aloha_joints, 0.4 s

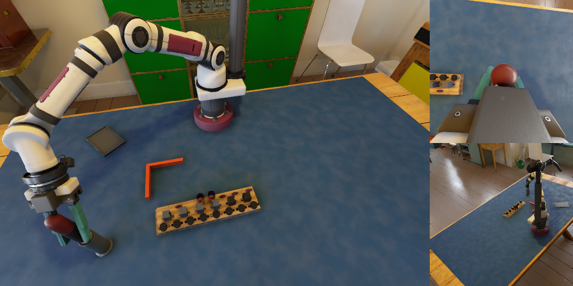R joints 49 54 61 17 56 -82, 471 -397 142, 52 0 -86, 0 -100 0, 36. Camera 654 -95 614, -63 9 -77, 18 98 -3
[0.855, 0.942, 1.068, 0.297, 0.976, -1.431, 0.45]

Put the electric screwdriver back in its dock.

[0.863, 0.921, 1.109, 0.322, 0.950, -1.454, 1.00]
